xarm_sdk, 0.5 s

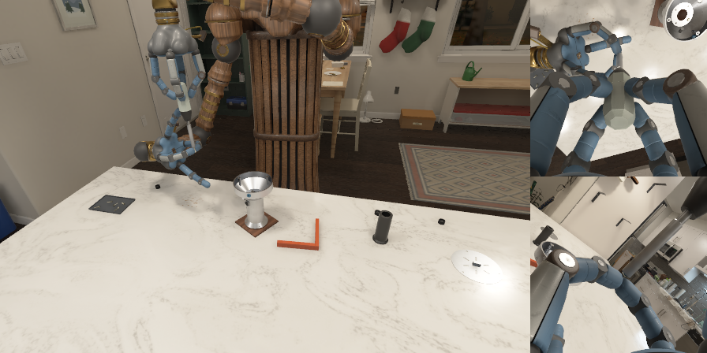R 620 -210 1031, 33 91 23, 94 -34 0, 0, tips 0 -8 163, 131 0 169, 0 8 162, -132 0 168. L 616 -218 1215, 2 1 -100, -30 96 0, 27, tips 0 23 177, 22 -1 177, -2 -24 177, -25 2 177. Base. Camera 1384 189 1434, -83 -18 -53, -19 98 -5
right.set_servo_cartesian([619.9, -210.3, 1031.1, 0.1, -76.6, -110.2])
right.set_gripper_position(0)
right.move_thumb(0.0, -7.9, 162.5)
right.move_index(130.9, 0.0, 168.9)
right.move_middle(-0.3, 8.3, 162.3)
right.move_ring(-131.6, 0.3, 168.3)
left.set_servo_cartesian([615.8, -218.3, 1214.9, -180.0, 1.3, -162.8])
left.set_gripper_position(119)
left.move_thumb(0.0, 23.1, 177.2)
left.move_index(22.0, -1.2, 176.7)
left.move_middle(-2.5, -23.8, 177.5)
left.move_ring(-24.5, 2.0, 177.4)
base.move(0.0, 0.0, 0.0)

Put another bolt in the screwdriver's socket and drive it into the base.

right.set_servo_cartesian([619.9, -210.0, 1031.2, 0.1, -76.7, -110.2])
right.move_thumb(0.0, -5.9, 161.5)
right.move_index(130.1, 0.0, 169.8)
right.move_middle(0.6, 5.4, 161.4)
right.move_ring(-130.9, 0.3, 168.2)
left.set_servo_cartesian([616.0, -216.1, 1215.0, -179.9, 1.3, -162.8])
left.set_gripper_position(52)
left.move_thumb(0.0, 2.1, 165.0)
left.move_index(-6.8, -1.0, 158.4)
left.move_middle(-0.6, 6.3, 158.5)
left.move_ring(7.4, 1.1, 157.4)
base.move(0.1, 0.1, 0.0)
